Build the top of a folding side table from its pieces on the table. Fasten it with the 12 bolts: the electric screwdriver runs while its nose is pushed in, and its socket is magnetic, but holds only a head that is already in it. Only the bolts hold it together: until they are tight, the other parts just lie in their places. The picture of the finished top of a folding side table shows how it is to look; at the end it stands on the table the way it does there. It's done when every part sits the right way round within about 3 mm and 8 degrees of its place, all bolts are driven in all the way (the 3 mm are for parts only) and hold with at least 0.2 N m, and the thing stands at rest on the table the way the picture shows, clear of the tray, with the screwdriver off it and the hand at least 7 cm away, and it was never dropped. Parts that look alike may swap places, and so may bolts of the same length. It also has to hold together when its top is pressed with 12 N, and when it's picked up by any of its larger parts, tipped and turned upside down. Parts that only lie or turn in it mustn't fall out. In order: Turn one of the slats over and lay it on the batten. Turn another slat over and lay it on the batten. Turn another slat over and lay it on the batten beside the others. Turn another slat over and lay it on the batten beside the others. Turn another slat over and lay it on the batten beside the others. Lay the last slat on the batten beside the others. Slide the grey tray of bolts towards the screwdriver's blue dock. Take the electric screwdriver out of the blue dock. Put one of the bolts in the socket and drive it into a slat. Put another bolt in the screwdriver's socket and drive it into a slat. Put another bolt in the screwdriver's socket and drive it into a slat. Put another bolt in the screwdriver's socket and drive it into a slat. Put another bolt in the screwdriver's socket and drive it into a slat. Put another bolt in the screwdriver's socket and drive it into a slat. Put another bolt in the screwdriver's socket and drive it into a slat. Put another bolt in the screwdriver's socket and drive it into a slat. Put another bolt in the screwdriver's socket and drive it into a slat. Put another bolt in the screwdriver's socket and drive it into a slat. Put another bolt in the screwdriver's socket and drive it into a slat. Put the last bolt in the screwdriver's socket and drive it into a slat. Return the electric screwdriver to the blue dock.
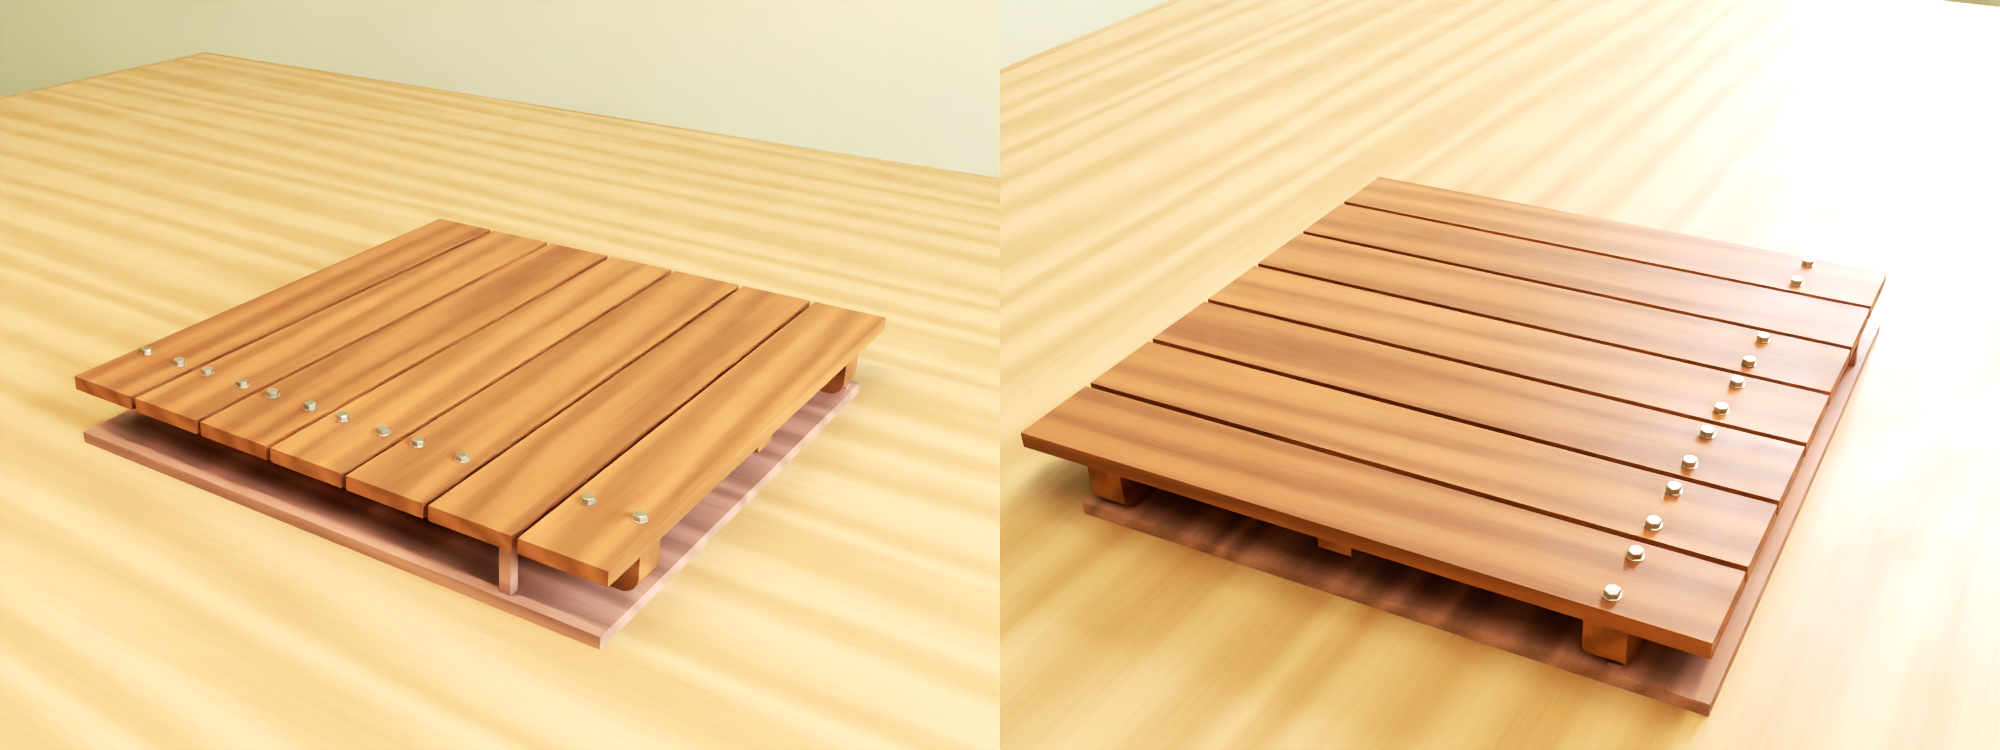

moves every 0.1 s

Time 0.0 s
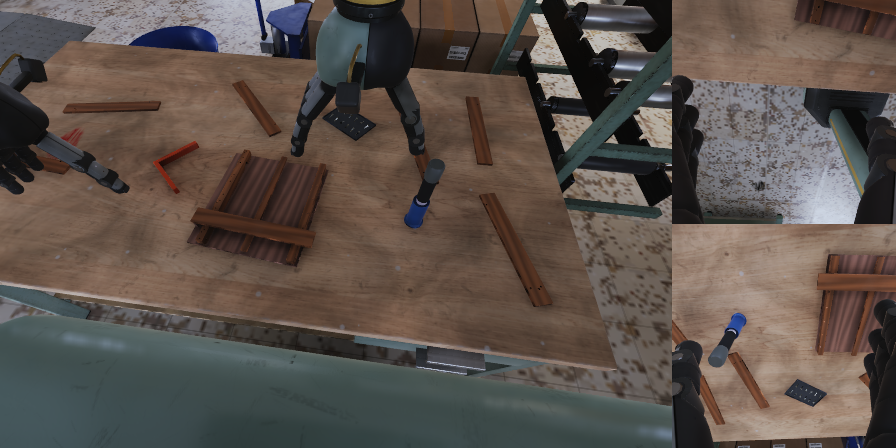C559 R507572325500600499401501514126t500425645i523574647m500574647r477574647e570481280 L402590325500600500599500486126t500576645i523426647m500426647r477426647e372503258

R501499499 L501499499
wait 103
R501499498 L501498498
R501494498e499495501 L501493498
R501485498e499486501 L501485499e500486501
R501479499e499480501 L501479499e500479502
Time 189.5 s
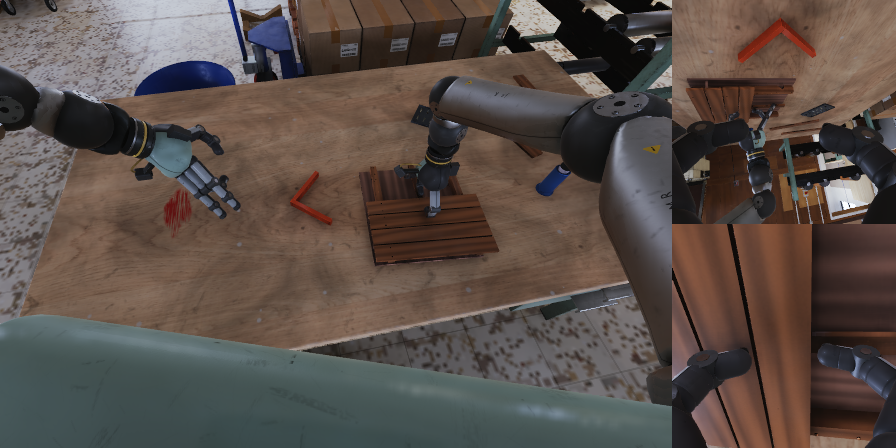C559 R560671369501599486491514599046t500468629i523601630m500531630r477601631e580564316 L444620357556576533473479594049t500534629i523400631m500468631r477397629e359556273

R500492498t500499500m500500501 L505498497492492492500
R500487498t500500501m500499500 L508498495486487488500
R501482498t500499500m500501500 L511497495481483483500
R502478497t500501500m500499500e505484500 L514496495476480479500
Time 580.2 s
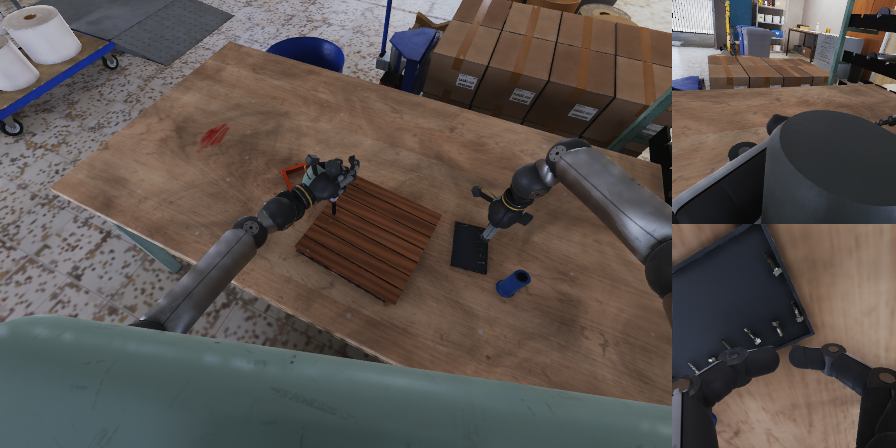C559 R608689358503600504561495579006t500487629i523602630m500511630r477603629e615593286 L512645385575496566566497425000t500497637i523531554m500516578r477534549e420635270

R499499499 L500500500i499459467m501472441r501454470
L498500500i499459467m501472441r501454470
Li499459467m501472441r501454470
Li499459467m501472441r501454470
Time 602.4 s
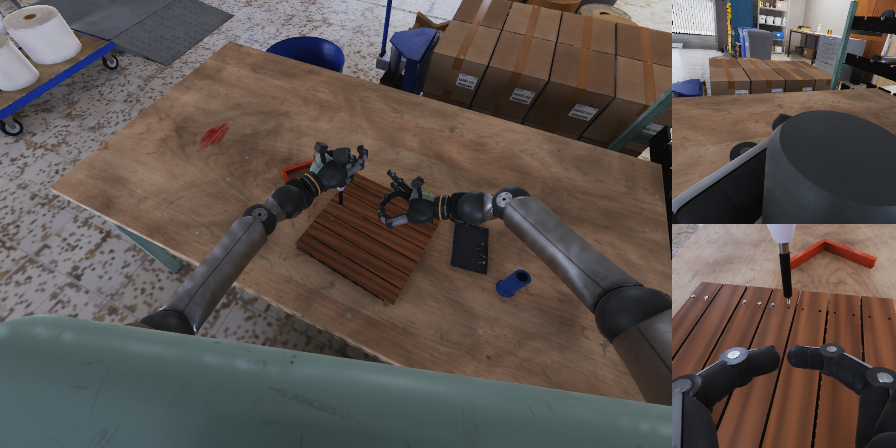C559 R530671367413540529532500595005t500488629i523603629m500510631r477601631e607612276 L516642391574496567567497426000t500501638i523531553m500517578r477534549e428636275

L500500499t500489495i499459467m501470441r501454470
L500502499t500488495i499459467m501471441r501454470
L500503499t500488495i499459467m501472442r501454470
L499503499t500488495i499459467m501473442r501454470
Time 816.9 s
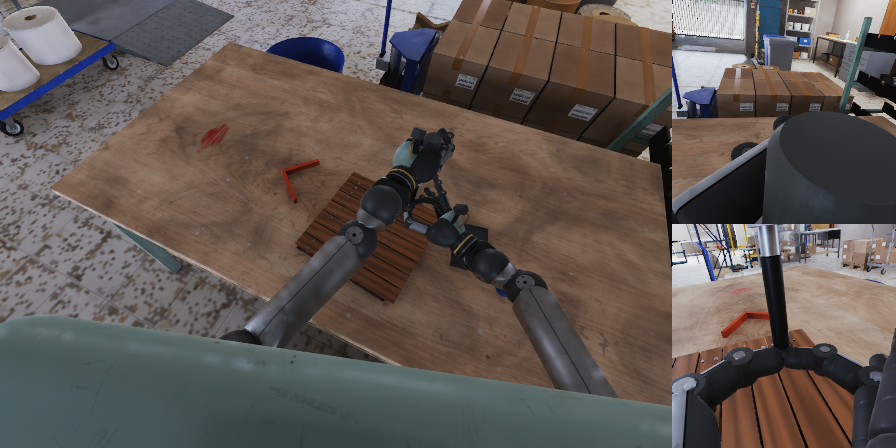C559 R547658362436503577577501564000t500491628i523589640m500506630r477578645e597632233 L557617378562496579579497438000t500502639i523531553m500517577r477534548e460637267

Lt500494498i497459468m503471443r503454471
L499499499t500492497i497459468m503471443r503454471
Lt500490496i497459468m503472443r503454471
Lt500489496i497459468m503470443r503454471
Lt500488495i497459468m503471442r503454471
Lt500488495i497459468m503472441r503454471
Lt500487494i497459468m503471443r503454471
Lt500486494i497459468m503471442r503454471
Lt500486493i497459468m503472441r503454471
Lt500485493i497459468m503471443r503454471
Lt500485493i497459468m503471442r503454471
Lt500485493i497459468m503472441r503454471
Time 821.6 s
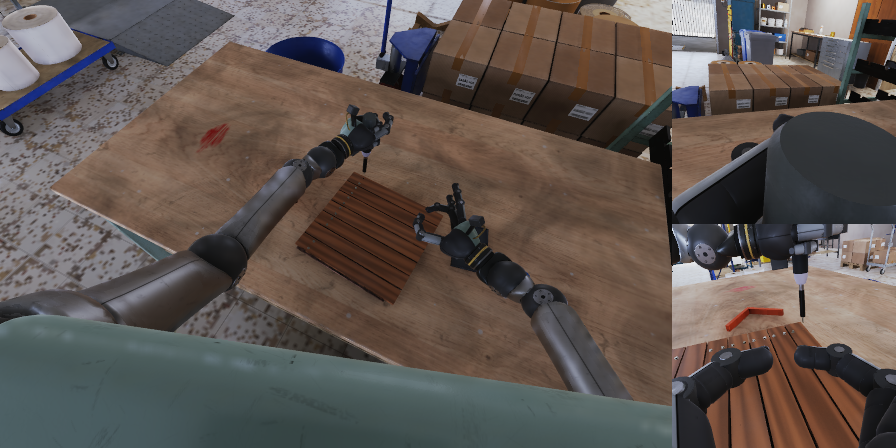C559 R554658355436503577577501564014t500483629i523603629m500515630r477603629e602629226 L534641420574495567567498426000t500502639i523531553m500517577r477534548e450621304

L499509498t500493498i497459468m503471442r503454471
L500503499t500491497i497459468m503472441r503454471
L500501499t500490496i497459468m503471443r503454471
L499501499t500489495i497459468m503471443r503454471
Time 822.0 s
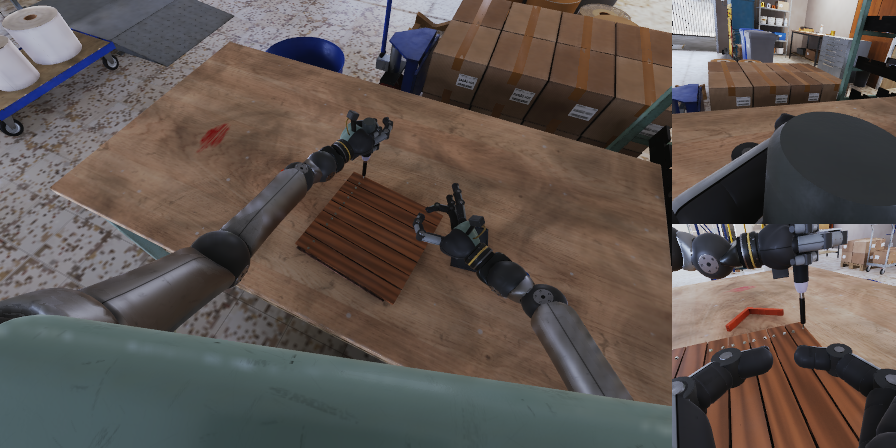C559 R554658355436503577577501564014t500483629i523603629m500515630r477603629e602629226 L534644420574495567567498426000t500502639i523531553m500517577r477534548e451620305

L499501499t500488495i497459468m503472441r503454471
L500500500t500487494i497459468m503471443r503454471
L501499501t500487494i497459468m503471443r503454471
L499499500t500486494i497459468m503472441r503454471
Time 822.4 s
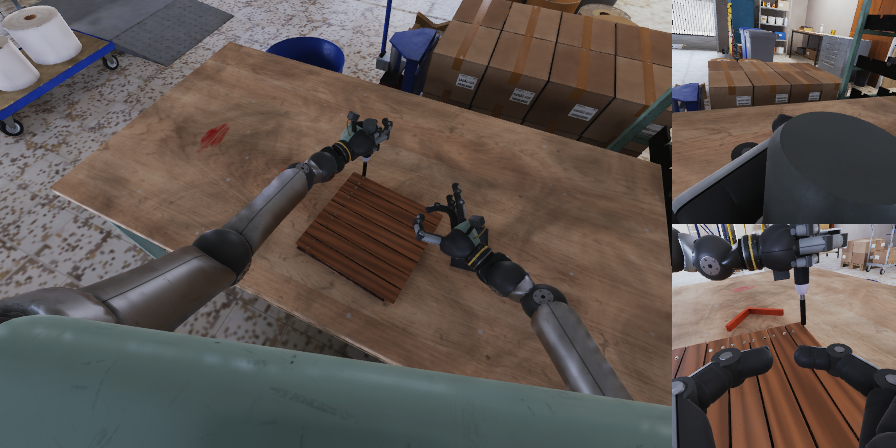C559 R554658355436503577577501564014t500483629i523603629m500515630r477603629e602629226 L535645420574495567567498426000t500501638i523531553m500517577r477534548e452619305

L495499498t500486494i497459468m503473441r503454471
L496499496t500486494i497459468m503473441r503454471
L501499496t500485493i497459468m503473441r503454471
L502499499i497459468m503473441r503454471
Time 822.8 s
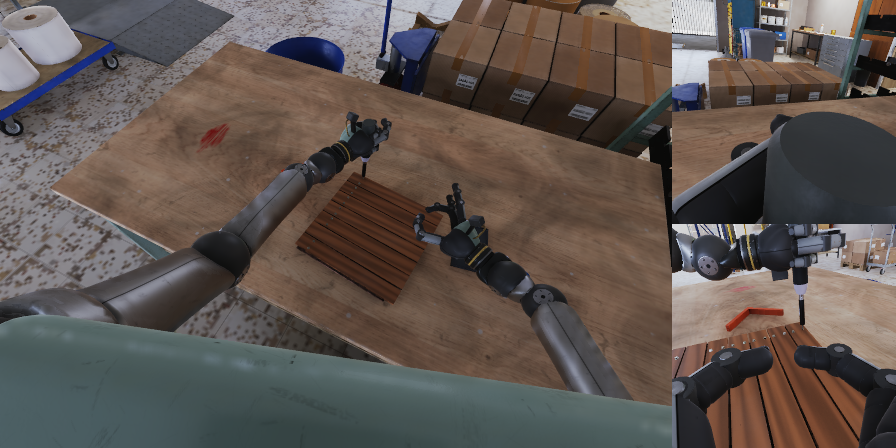C559 R554658355436503577577501564014t500483629i523603629m500515630r477603629e602629226 L535645420574495567567497426000t500499638i523531552m500517577r477534548e451620304

L499499502t500487494i497459468m503473441r503454471
L497497501t500494498i497459468m503473441r503454471
L497497497t500497499i497459468m503473441r503454471
L498498496t500493497i497459468m503473441r503454471
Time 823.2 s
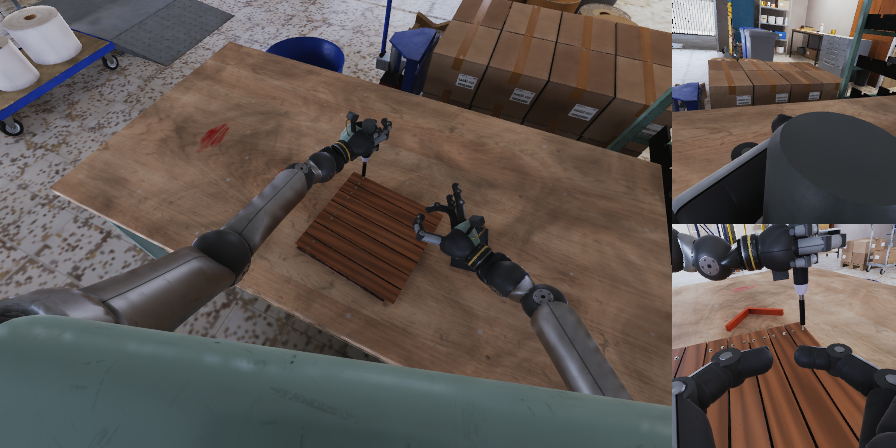C559 R554658355436503577577501564014t500483629i523603629m500515630r477603629e602629226 L534645420574496567567497426000t500501638i523531553m500517577r477534548e451620304

L502498499i497459468m503472441r503454471
Lt500489496i497459468m503471443r503454471
L500499500t500488495i497459468m503471443r503454471
L497500499t500487495i497459468m503472441r503454471
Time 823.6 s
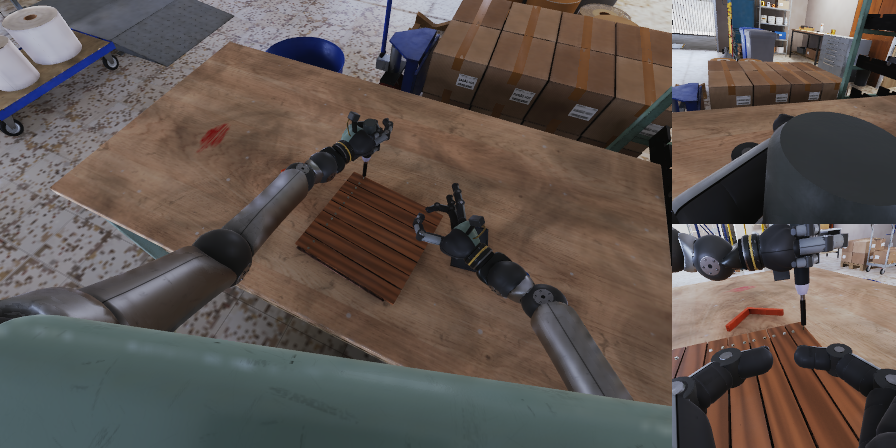C559 R554658355436503577577501564014t500483629i523603629m500515630r477603629e602629226 L535645420574496567567498426000t500501638i523531553m500517577r477534548e452619305

Li497459468m503471443r503454471
Lt500486494i497459468m503471443r503454471
Li497459468m503472441r503454471
Lt500485493i497459468m503472441r503454471
Lt500485493i497459468m503472441r503454471
Lt500484492i497459468m503472441r503454471
L499500499t500491496i497459468m503472441r503454471
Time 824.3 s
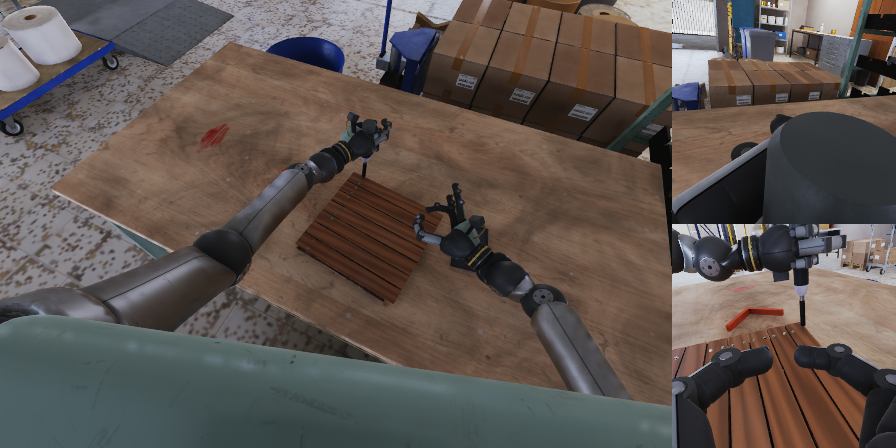C559 R554658355436503577577501564014t500483629i523603629m500515630r477603629e602629226 L535645420574496567567497426000t500499638i523531552m500517577r477534548e452619305

L499504498t500495498i497459468m503472441r503454471
L499507498t500497499i497459468m503472441r503454471
L499508499t500493497i497459468m503472441r503454471
L499509499t500491496i497459468m503472441r503454471
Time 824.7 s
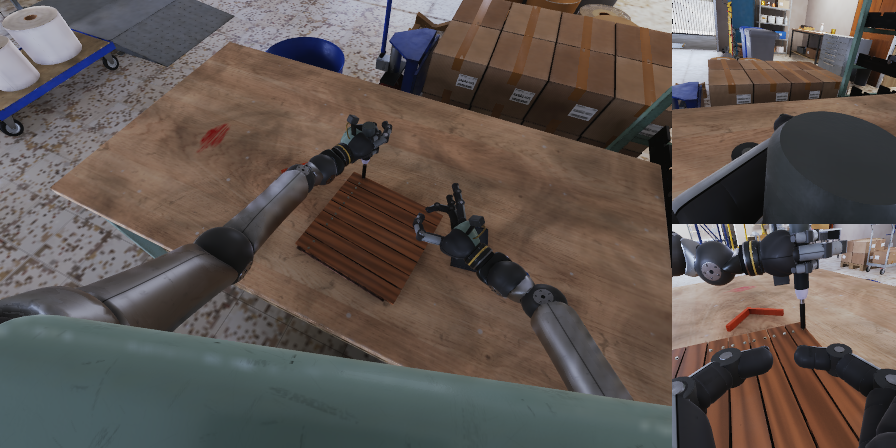C559 R554658355436503577577501564014t500483629i523603629m500515630r477603629e602629226 L535647420574496567567498426000t500502639i523531553m500517577r477534548e453618306

L499508499t500489496i497459468m503471443r503454471
L500506499t500488496i497459468m503471443r503454471
Lt500488495i497459468m503472441r503454471
Lt500487495i497459468m503471443r503454471
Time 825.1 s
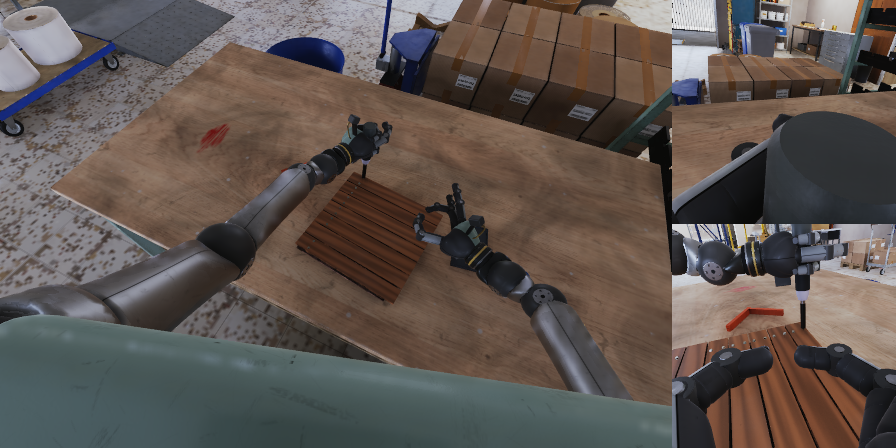C559 R554658355436503577577501564014t500483629i523603629m500515630r477603629e602629227 L535648421574498567567497426000t500501639i523531553m500517577r477534548e453617307

Lt500486494i497459468m503471443r503454471
L498504497t500486494i497459468m503471443r503454471
Lt500485493i497459468m503471443r503454471
Lt500485493i497459468m503471443r503454471
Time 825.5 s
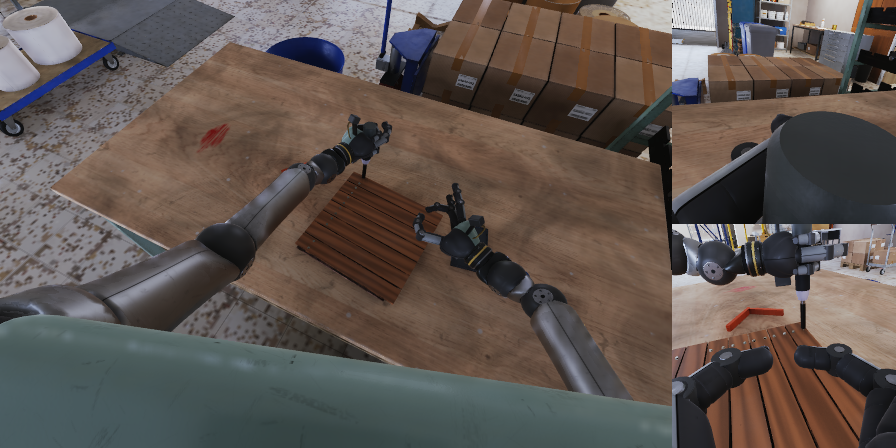C559 R554658355436503577577501564014t500483629i523603629m500515630r477603629e602629226 L535648421574498567567497426000t500500638i523531552m500517577r477534548e453618307

Lt500484492i497459468m503471443r503454471
Lt500493497i497459468m503471443r503454471
Lt500496498i497459468m503471443r503454471e509495504
Lt500497499i497459468m503473441r503454471
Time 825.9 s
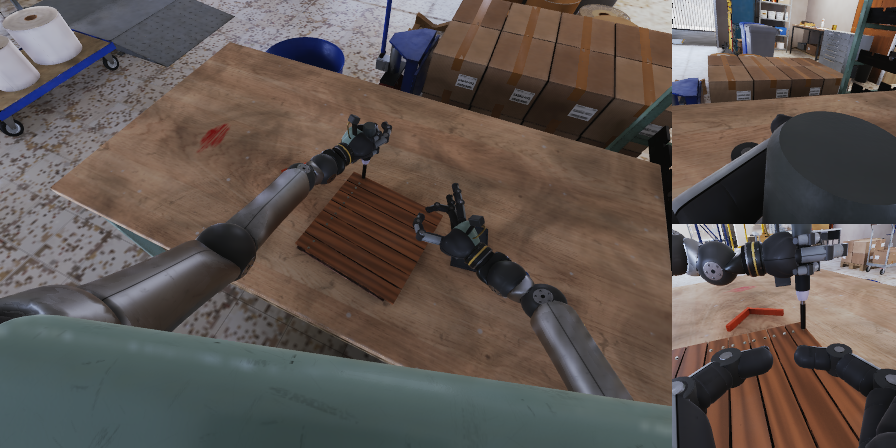C559 R554658355436503577577501564014t500483629i523603629m500515630r477603629e602629226 L535649421574497567567497426000t500500638i523531552m500517577r477534548e455617307

Li497459468m503472441r503454471
Lt500493498i497459468m503472441r503454471
Lt500492497i497459468m503471443r503454471
Lt500490496i497459468m503474441r503454471
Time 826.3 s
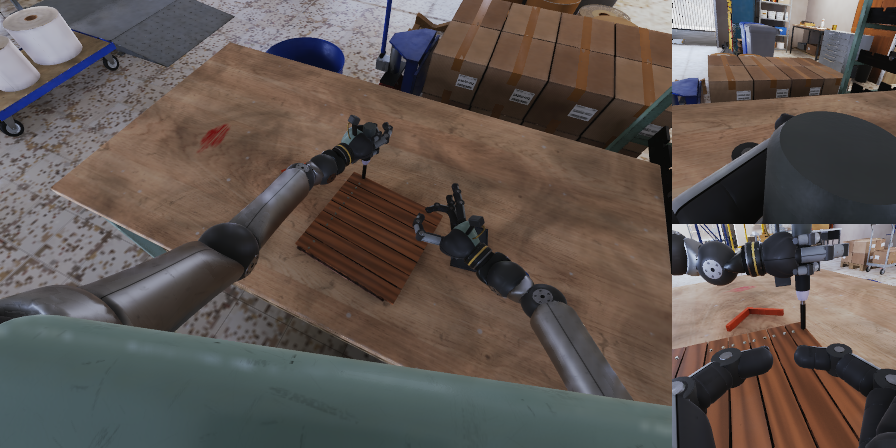C559 R554658355436503577577501564014t500483629i523603629m500515630r477603629e602629226 L535649421574498567567497426000t500503639i523531553m500517577r477534548e455617307

L498504497t500489496i497459468m503472444r503454471
Lt500488495i497459468m503472443r503454471
Lt500487495i497459468m503474442r503454471
Lt500487494i497459468m503472444r503454471
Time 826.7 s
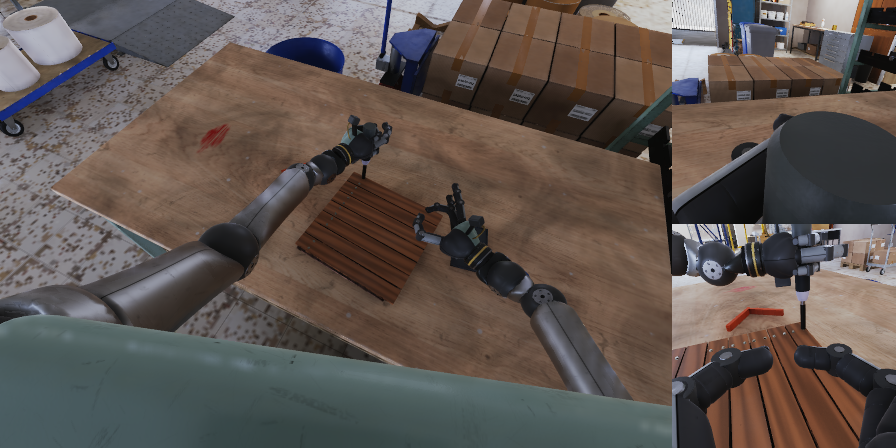C559 R554658355436503577577501564014t500483629i523603629m500515630r477603629e602629226 L535649421574498567567497426000t500501639i523531553m500517577r477534548e455617307

Lt500486494i497459468m503472443r503454471
Lt500486494i497459468m503474442r503454471
L498504497t500485493i497459468m503474442r503454471
Lt500485493i497459468m503474442r503454471
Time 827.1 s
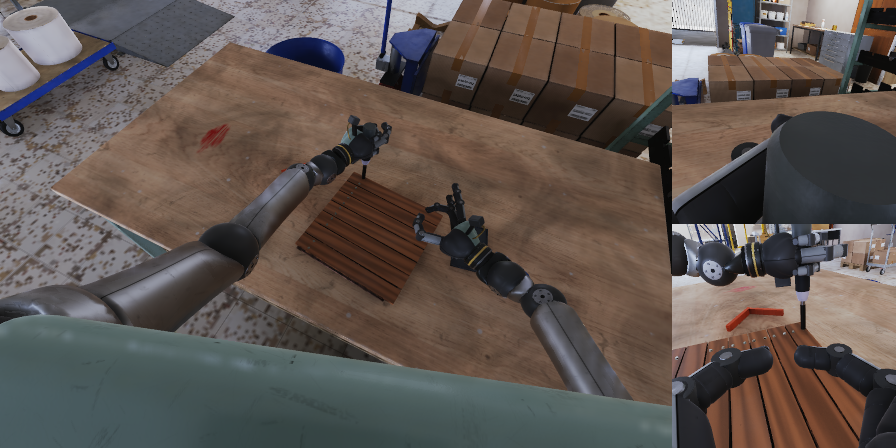C559 R554658355436503577577501564014t500483629i523603629m500515630r477603629e602629226 L535649421574497567567497426000t500500638i523531553m500517577r477534548e455617307

Lt500484493i497459468m503474442r503454471
Lt500484492i497459468m503474442r503454471
Lt500489495i497459468m503474442r503454471
Lt500495498i497459468m503474442r503454471
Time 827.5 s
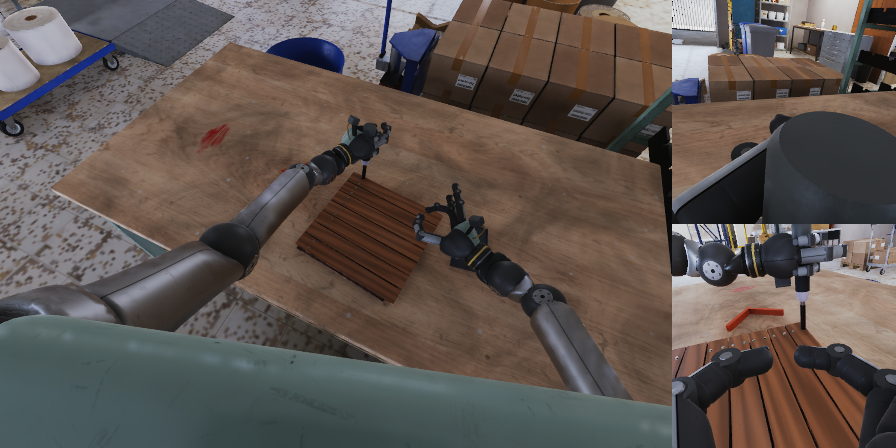C559 R554658355436503577577501564014t500483629i523603629m500515630r477603629e602629226 L535649421574497567567497426000t500499638i523531552m500517577r477534548e455617307

L498504497t500497499i497459468m503474442r503454471
Lt500493498i497459468m503474442r503454471
Lt500491497i497459468m503474442r503454471
Lt500489496i497459468m503472444r503454471
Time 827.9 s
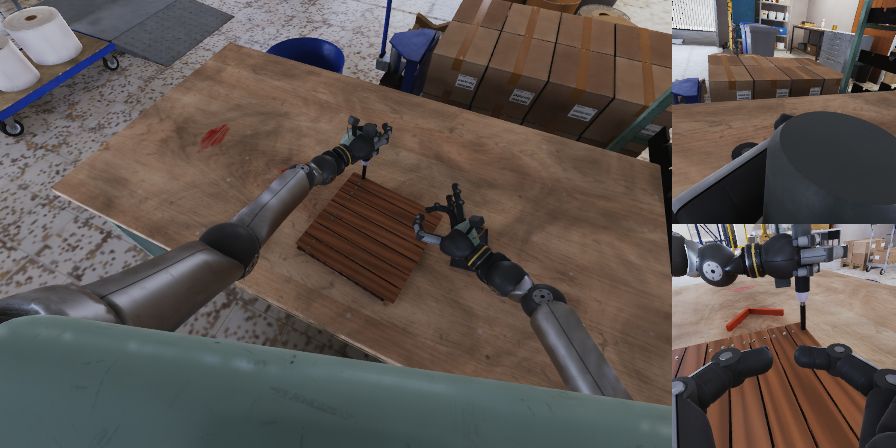C559 R554658355436503577577501564014t500483629i523603629m500515630r477603629e602629226 L535649421574497567567497426000t500502639i523531553m500517577r477534548e455617307

Lt500488495i497459468m503472443r503454471
Lt500487494i497459468m503474442r503454471
Lt500486494i497459468m503472444r503454471
L499504497t500486493i497459468m503472443r503454471
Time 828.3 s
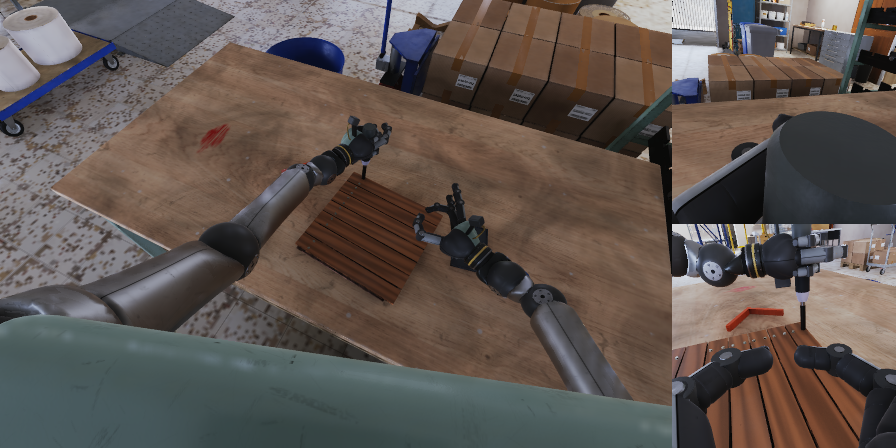C559 R554658355436503577577501564014t500483629i523603629m500515630r477603629e602629226 L535649421574497567567497426000t500501638i523531553m500517577r477534548e455617307

Lt500485493i497459468m503474442r503454471
Lt500485493i497459468m503474442r503454471
Lt500485493i497459468m503474442r503454471
L498503497t500484493i497459468m503474442r503454471
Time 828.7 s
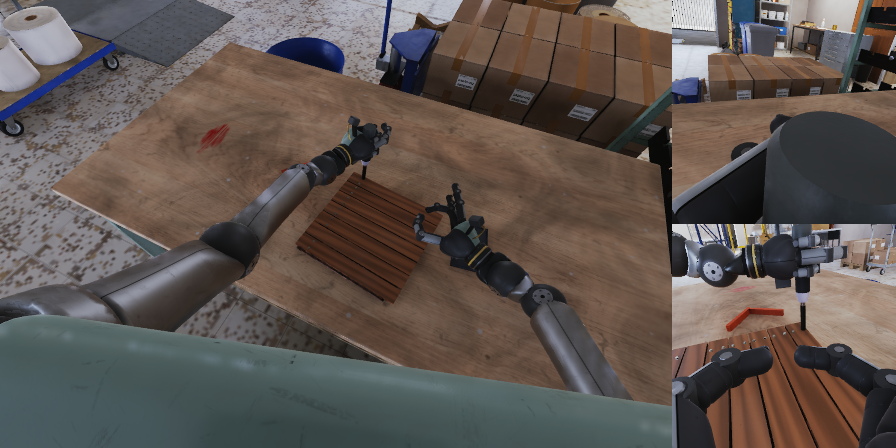C559 R554658355436503577577501564014t500483629i523603629m500515630r477603629e602629226 L535650421574498567567497426000t500499637i523531552m500517577r477534548e455617308

Li497459468m503474442r503454471
Lt500492497i497459468m503474442r503454471
Lt500496498i497459468m503474442r503454471
L498504497t500497499i497459468m503472444r503454471
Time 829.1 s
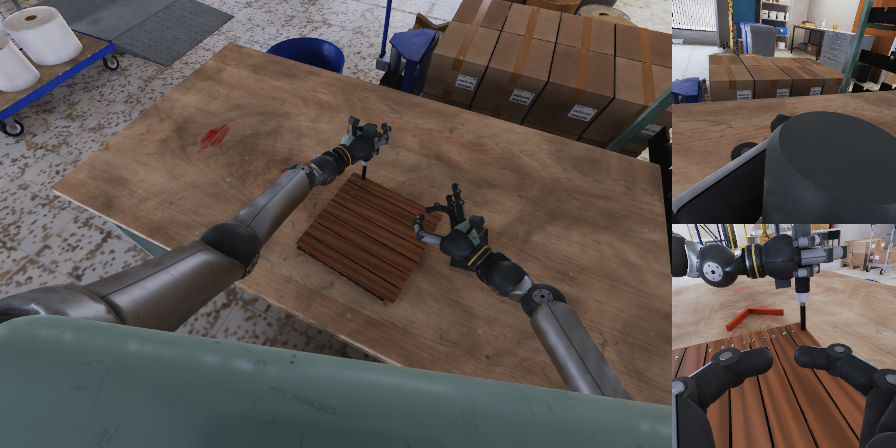C559 R554658355436503577577501564014t500483629i523603629m500515630r477603629e602629226 L535650421574498567567497426000t500500638i523531553m500517577r477534548e455617307

Li497459468m503472444r503454471
Lt500493498i497459468m503472444r503454471
Lt500491497i497459468m503472443r503454471
Lt500490496i497459468m503474442r503454471
Lt500489495i497459468m503472444r503454471
Lt500488495i497459468m503472443r503454471
Lt500487495i497459468m503474442r503454471
Lt500487494i497459468m503472444r503454471
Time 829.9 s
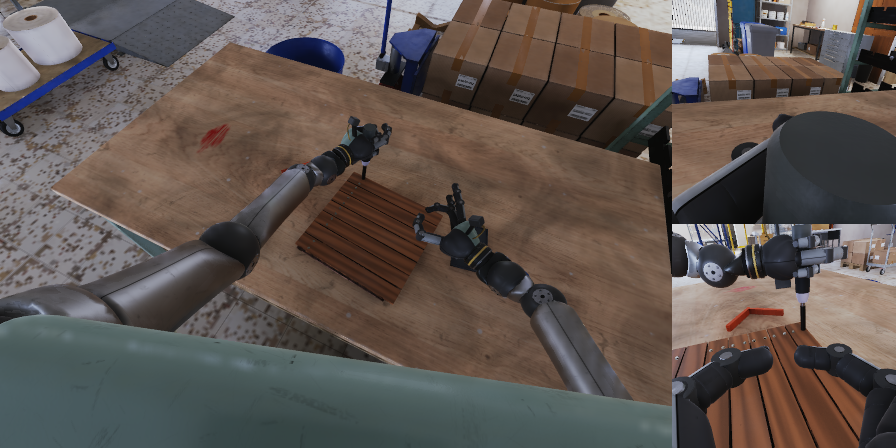C559 R554658355436503577577501564014t500483629i523603629m500515630r477603629e602629227 L535650421574498567567497426000t500500638i523531553m500517577r477534548e455617308

Lt500486494i497459468m503472443r503454471
Li497459468m503474442r503454471
Lt500485493i497459468m503474442r503454471
Lt500485493i497459468m503474442r503454471
Lt500484493i497459468m503474442r503454471
Lt500484492i497459468m503474442r503454471
Lt500486494i497459468m503474442r503454471
Lt500494498i497459468m503474442r503454471
Lt500497499i497459468m503474442r503454471
Li497459468m503474442r503454471
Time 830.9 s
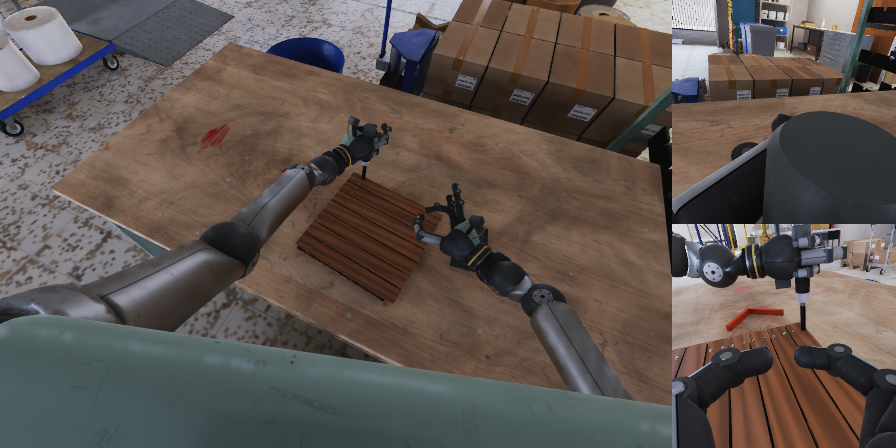C559 R554658355436503577577501564014t500483629i523603629m500515630r477603629e602629227 L535650421574498567567497426000t500501639i523531553m500517577r477534548e455617308

Li497459468m503474442r503454471
Lt500492497i497459468m503474442r503454471
Lt500491496i497459468m503472444r503454471
Lt500490496i497459468m503471442r503454471
Lt500489495i497459468m503472441r503454471
Lt500488495i497459468m503470443r503454471
Lt500487495i497459468m503471443r503454471
Lt500487495i497459468m503472441r503454471
Lt500486495i497459468m503471443r503454471
Lt500486494i497459468m503471443r503454471
Lt500485493i497459468m503471443r503454471
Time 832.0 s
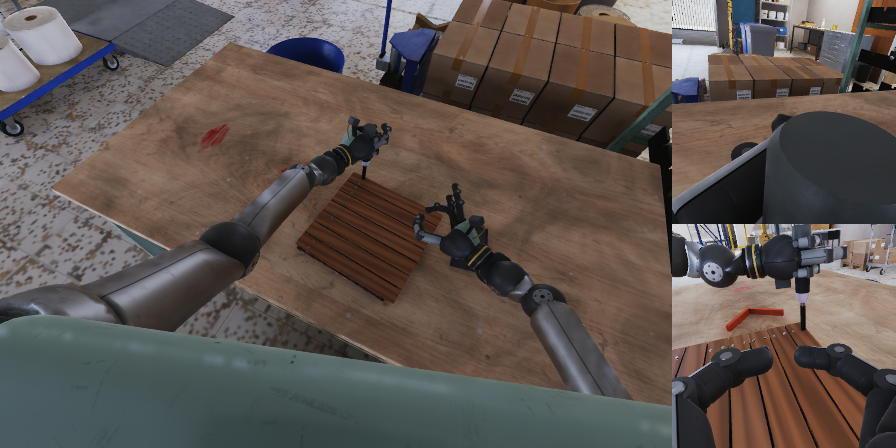C559 R554658355436503577577501564014t500483629i523603629m500515630r477603629e602629227 L535650421574498567567497426000t500500638i523531552m500517577r477534548e455617308

Lt500485493i497459468m503471443r503454471
Lt500484492i497459468m503471443r503454471
Lt500483492i497459468m503471443r503454471
Lt500492497i497459468m503471443r503454471
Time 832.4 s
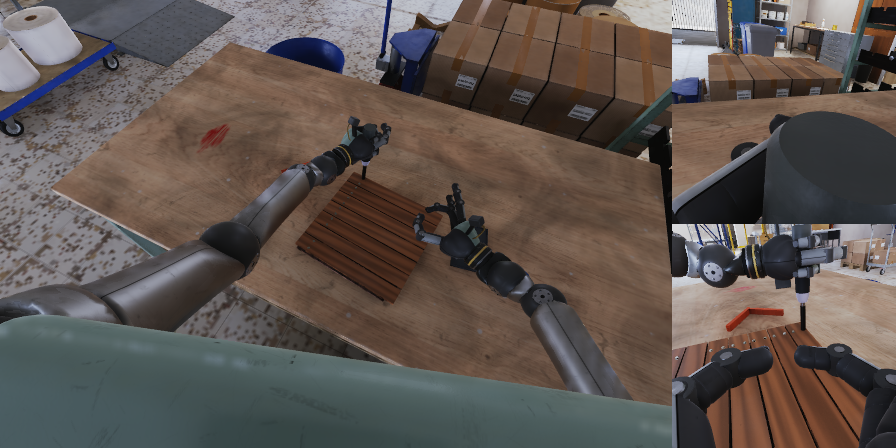C559 R554658355436503577577501564014t500483629i523603629m500515630r477603629e602629227 L535650421574497567567497426000t500499638i523532552m500517577r477534548e455617308

Lt500496498i497459468m503471443r503454471
Lt500497499i497459468m503473441r503454471
Lt500493497i497459468m503473441r503454471
Lt500491496i497459468m503472441r503454471
Lt500489496i497459468m503471443r503454471
Lt500488495i497459468m503471443r503454471
Lt500487495i497459468m503472441r503454471
Lt500487495i497459468m503471443r503454471
Lt500486494i497459468m503471443r503454471
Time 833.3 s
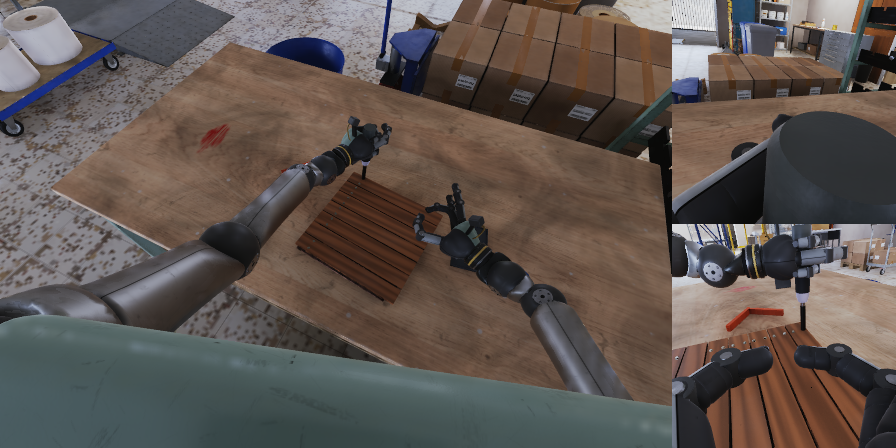C559 R554658355436503577577501564014t500483629i523603629m500515630r477603629e602629227 L535650421574498567567497426000t500500638i523531552m500517577r477534548e455617308

Lt500486494i497459468m503471443r503454471
Lt500485493i497459468m503471443r503454471
Lt500485493i497459468m503471443r503454471
Lt500484493i497459468m503471443r503454471
Lt500490496i497459468m503471443r503454471
Lt500495498i497459468m503471443r503454471
Lt500496498i497459468m503473441r503454471
Lt500496498i497459468m503473441r503454471
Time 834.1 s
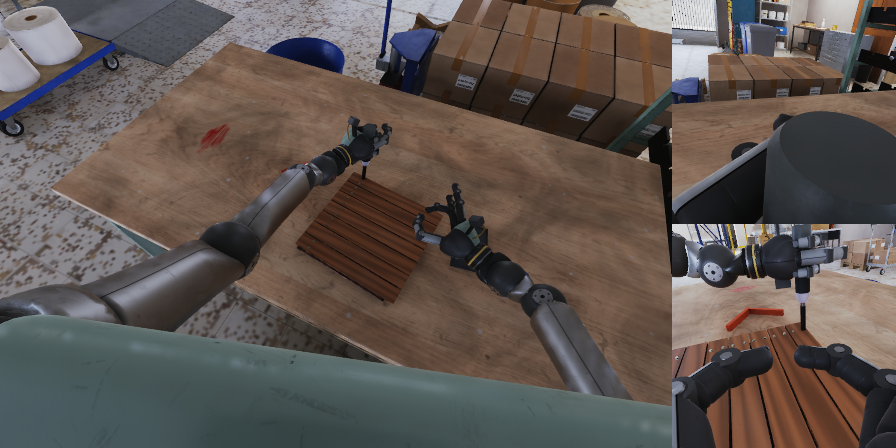C559 R554658355436503577577501564014t500483629i523603629m500515630r477603629e602629226 L535650421574498567567497426000t500502639i523531553m500517577r477534548e455617308

Lt500494498i497459468m503472441r503454471
Lt500492497i497459468m503471443r503454471
Lt500490496i497459468m503471443r503454471
Lt500489496i497459468m503472443r503454471
Lt500488495i497459468m503474442r503454471
Lt500488495i497459468m503472444r503454471
Lt500487495i497459468m503472443r503454471
Lt500486494i497459468m503474442r503454471
Lt500486494i497459468m503472444r503454471
Lt500485493i497459468m503472443r503454471
R500499499 L498502497t500485493i497459468m503472443r503454471
R502499496 L498499497t500484493i497459468m503473443r503454471
R505499493 L498493497t500484492i497459468m503473443r503454471
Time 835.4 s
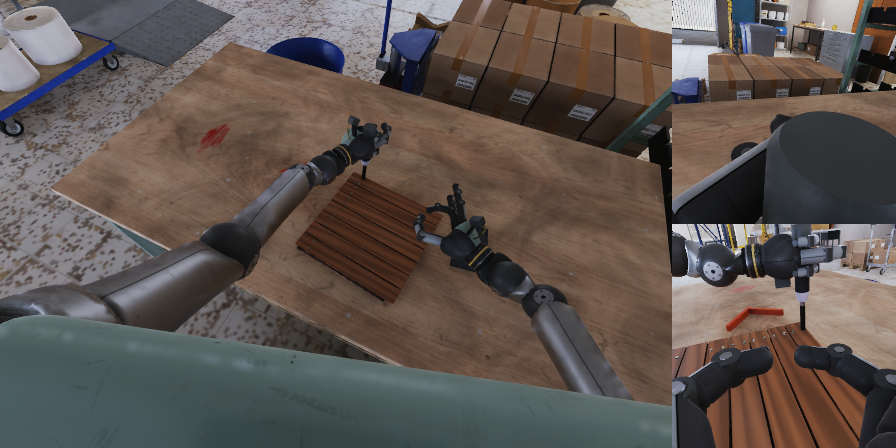C559 R554658354436503577577501564014t500483629i523603629m500515630r477603629e602629226 L535649421574497567567497426000t500499638i523532552m500517577r477534548e455617307

R509498487 L498483496t500485493i497459468m503473443r503454471
R514496482499500499500 L498471494t500494497i497459468m503473443r503454471
R521490479494499494500 L497462484t500496499i497459468m503473443r503454471
R526484481489499490500 L496461472t500497499i497459468m503473443r503454471
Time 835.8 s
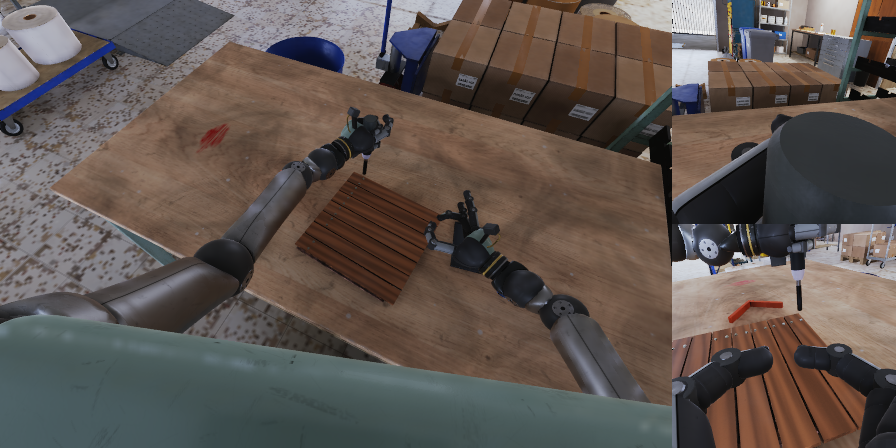C559 R559657348436506576577501564014t500483629i523603629m500515630r477603629e607625218 L535641419574496567567497426000t500500638i523532552m500517577r477534548e451624299

R526479485485499487500 L495462466i497459468m503472443r503454471e485523469
R525478489483499486500 L495465464499500501500t500493497i497459468m503472443r503454471
R526477491482499485500 L495466463t500491497i497459468m503474442r503454471
R525477491482498485500 L496466463t500490496i497459468m503472444r503454471
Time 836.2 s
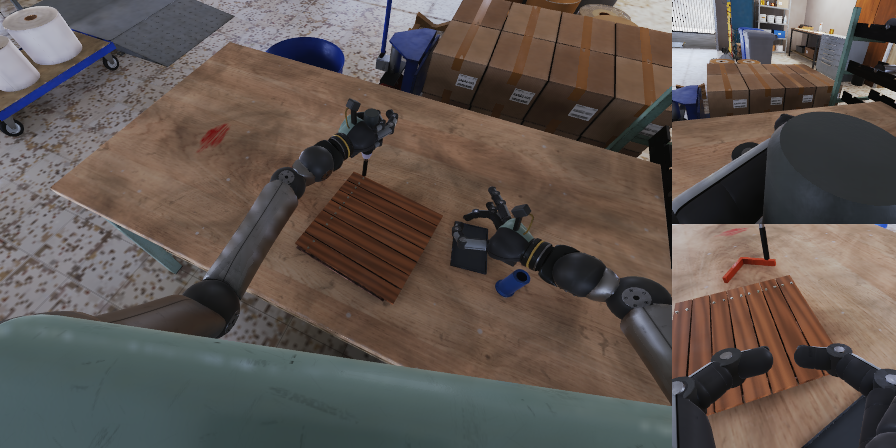C559 R573648342440540569576501565014t500483629i523603629m500515630r477603629e623610217 L533624403574497567567497426000t500502639i523532552m500517577r477534548e445633286

R524478491484498486500 L495467464500501501500t500489496i497459468m503472443r503454471
R521480492485499487500 L494469467t500488495i497459468m503474442r503454471
R517482493487499489500 L495472470499500501500t500487495i497459468m503472444r503454471
R515485494489499490500 L496476474i497459468m503472443r503454471
